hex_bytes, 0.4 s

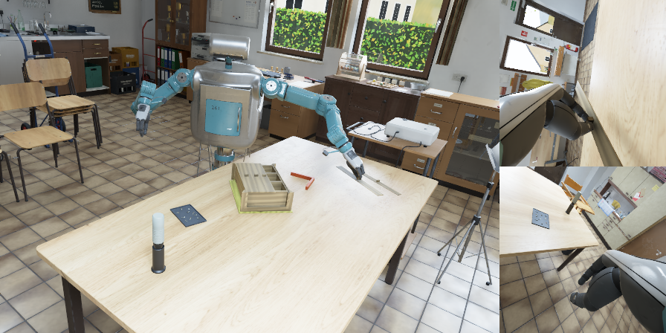R -458 631 1713, 1 100 0, -13 0 -99, 10, tips 15 29 124, 15 64 125, 6 44 74. L 581 696 1568, 48 86 16, -41 5 91, 0, tips 16 -38 124, 17 -55 125, 7 -45 63. Base. Camera 841, 4 40 91, 100 -10 0

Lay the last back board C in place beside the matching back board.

800800800800800800E6A800800800800800800800800800BE67D157886E8068D5FEA800800800800800800800800800800800800
